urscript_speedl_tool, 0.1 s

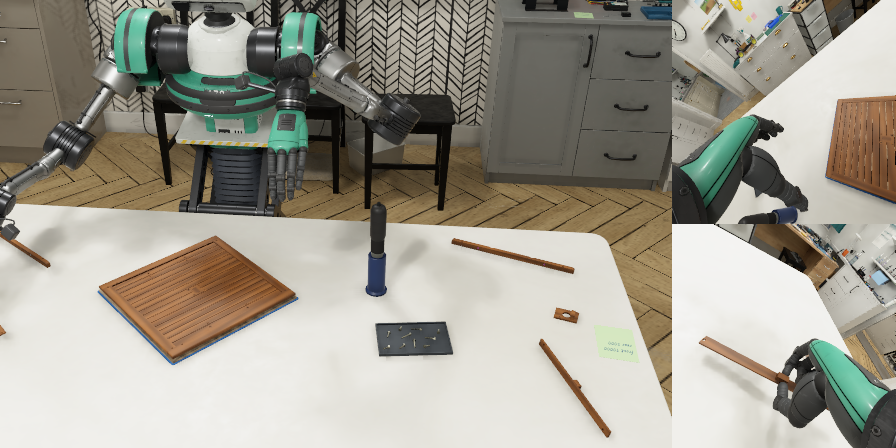R -767 983 1267, 1 100 0, -72 1 -69, 3, tips 18 34 106, 19 58 108, 6 45 63, -10 42 56, -22 42 51. L -111 733 1331, 0 100 0, 10 0 100, 96, tips 15 12 123, 21 -106 124, 4 -106 125, -13 -107 122, -28 -104 102. Base. Camera 1027, 0 53 85, 100 0 0

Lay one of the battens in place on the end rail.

speedl(in_tool([-0.154, 0.047, -0.080, 0.05, 0.02, 0.05]), a=5) # right
rq_move(254) # right
set_thumb([0.000, 0.000, 0.000]) # right
set_index([0.000, 0.000, 0.000]) # right
set_middle([0.000, 0.000, 0.000]) # right
set_ring([0.000, 0.000, 0.000]) # right
set_little([0.000, 0.000, 0.000]) # right
speedl(in_tool([0.000, 0.000, 0.000, 0.00, 0.00, 0.00]), a=5) # left
rq_move(0) # left
set_thumb([0.000, 0.000, 0.000]) # left
set_index([0.000, 0.000, 0.000]) # left
set_middle([0.000, 0.000, 0.000]) # left
set_ring([0.000, 0.000, 0.000]) # left
set_little([0.000, 0.000, 0.000]) # left
set_base([0.000, 0.000, 0.00])
